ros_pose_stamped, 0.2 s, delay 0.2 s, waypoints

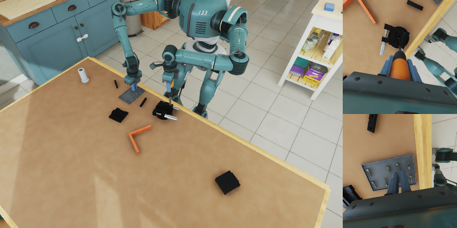R 465 -176 33, 1 -8 -100, -100 -7 0, 8. L 460 115 213, -1 0 -100, -93 -38 1, 36. Base. Camera 1117 650 1019, -50 -40 -77, -63 78 0
right_pose: {position: {x: 0.4653, y: -0.1765, z: 0.0326}, orientation: {x: 0.730, y: -0.682, z: 0.029, w: 0.025}}
right_gripper: {position: 0.0079}
left_pose: {position: {x: 0.4596, y: 0.1145, z: 0.2128}, orientation: {x: 0.831, y: -0.557, z: -0.002, w: 0.003}}
left_gripper: {position: 0.0357}
base: {forward: 0.0000, left: 0.0000, turn_left: 0.000}

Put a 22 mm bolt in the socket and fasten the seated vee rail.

right_pose: {position: {x: 0.4656, y: -0.1768, z: 0.0333}, orientation: {x: 0.736, y: -0.676, z: 0.028, w: 0.023}}
right_gripper: {position: 0.0089}
left_pose: {position: {x: 0.4589, y: 0.1153, z: 0.2078}, orientation: {x: 0.833, y: -0.553, z: -0.001, w: 0.002}}
left_gripper: {position: 0.0257}
